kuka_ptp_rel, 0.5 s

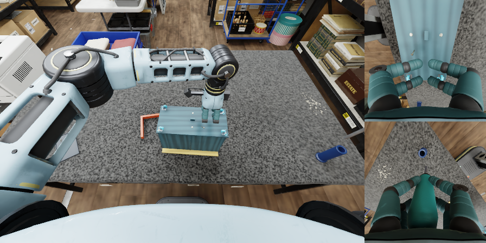R joints 96 96 -83 82 -92 100 30, 360 -617 1093, 5 0 -100, -71 71 -3, 12, tips 19 -15 129, 19 14 128, -19 6 127, -19 -6 128. L joints 91 -3 -97 75 -87 83 74, 434 -99 992, 0 0 -100, 100 -7 0, 8, tips 19 12 109, 19 -12 109, -19 -12 109, -19 12 109. Torso joints 758. Base. Head 0 58. Camera 123 -4 1444, 53 0 -85, 0 -100 0

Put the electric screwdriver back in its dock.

R: PTP_REL {A1 -2.70, A2 0.04, A3 -1.66, A4 -5.22, A5 0.83, A6 -4.33, A7 -5.11}
R: GRIP(0.0)
L: PTP_REL {A1 0.00, A2 0.11, A3 0.00, A4 0.11, A5 0.00, A6 -0.03, A7 0.00}
L: GRIP(7.8)
